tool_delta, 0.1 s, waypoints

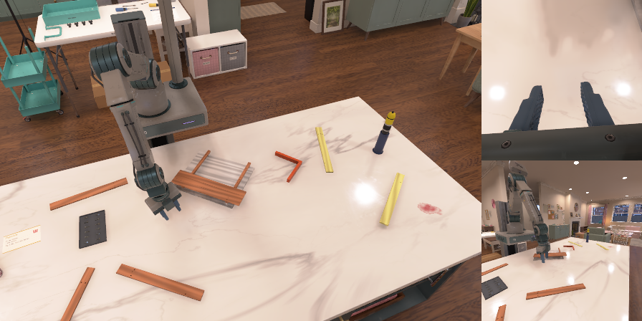R -263 962 706, 13 99 11, 77 -17 62, 43. Base. Camera 1047, -1 70 71, 100 1 0

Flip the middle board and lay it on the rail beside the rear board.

R502424486505497522499 B500500500
